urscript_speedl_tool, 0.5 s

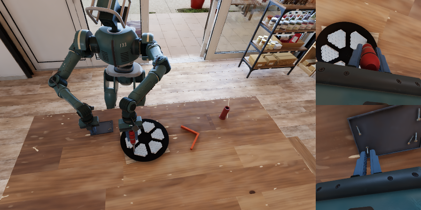R -385 956 597, 0 100 0, 98 0 22, 10. L -102 778 447, 5 97 -26, -98 0 -21, 30. Base. Camera 983, 3 75 66, 100 -4 0

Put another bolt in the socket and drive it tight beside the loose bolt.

speedl(in_tool([0.001, 0.001, 0.022, 0.00, 0.00, 0.00]), a=5) # right
rq_move(232) # right
speedl(in_tool([-0.001, 0.000, 0.004, 0.00, 0.00, 0.00]), a=5) # left
rq_move(255) # left
set_base([0.000, 0.000, 0.000])
